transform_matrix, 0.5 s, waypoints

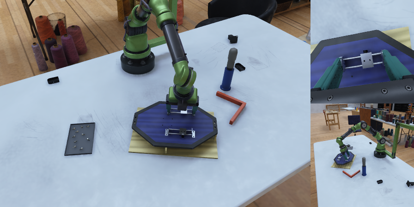R 437 -34 73, -28 20 -94, 58 82 0, 83. Camera 1015 -469 768, -64 36 -68, 49 87 -1
matrix: -0.766 0.577 -0.284 0.437 0.541 0.817 0.201 -0.034 0.348 0.000 -0.938 0.073; gripper: 0.083

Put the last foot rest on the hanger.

matrix: -0.770 0.576 -0.275 0.436 0.542 0.818 0.196 -0.036 0.338 0.002 -0.941 0.073; gripper: 0.073
